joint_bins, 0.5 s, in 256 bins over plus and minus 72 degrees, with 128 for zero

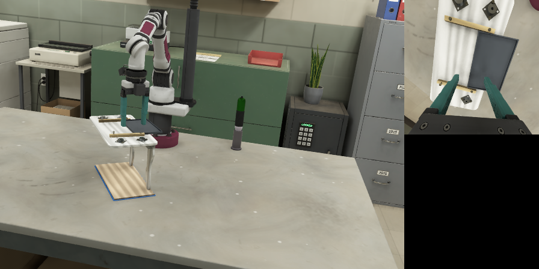R joints -4 29 81 -23 82 -64, 448 30 224, 1 0 -100, -70 72 -1, 60. Camera 1778 473 669, -94 -15 -32, -19 98 9

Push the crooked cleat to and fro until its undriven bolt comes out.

126 114 152 133 115 144 192
